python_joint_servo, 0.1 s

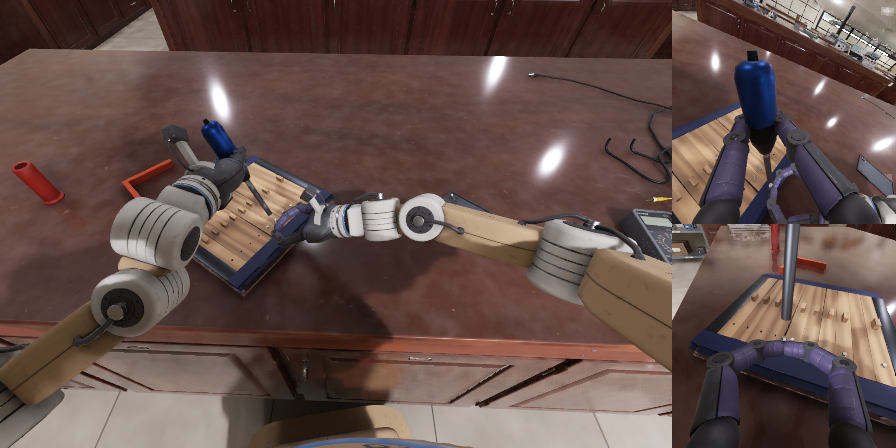R joints 55 17 -75 74 -19 -3 143, 516 57 64, 40 82 -41, 90 -44 0, 0, tips 0 -6 130, 0 5 130. L joints 38 18 -57 117 34 -63 131, 545 88 233, 93 -26 -25, -14 -90 41, 17, tips 0 -9 150, 0 -43 157. Torso joints 443. Base. Head -8 50. Camera 103 -11 548, 63 -9 -77, -14 -99 0
right.servo_j([0.959, 0.301, -1.306, 1.298, -0.333, -0.044, 2.493])
right.gripper.move(0.000)
right.move_thumb(0.000, -0.006, 0.130)
right.move_index(0.000, 0.005, 0.130)
left.servo_j([0.657, 0.321, -0.997, 2.043, 0.602, -1.102, 2.286])
left.gripper.move(0.017)
left.move_thumb(0.000, -0.009, 0.150)
left.move_index(0.000, -0.043, 0.157)
torso.move(0.443)
base.move(0.000, 0.000, 0.000)
head.move(-0.141, 0.874)

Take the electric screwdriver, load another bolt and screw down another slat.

right.servo_j([0.944, 0.286, -1.312, 1.256, -0.319, -0.017, 2.469])
right.move_thumb(0.000, -0.005, 0.129)
right.move_index(0.000, 0.000, 0.126)
left.servo_j([0.646, 0.312, -1.041, 2.016, 0.678, -1.066, 2.240])
left.gripper.move(0.002)
left.move_thumb(0.003, -0.060, 0.105)
left.move_index(-0.003, 0.026, 0.139)
head.move(-0.140, 0.874)
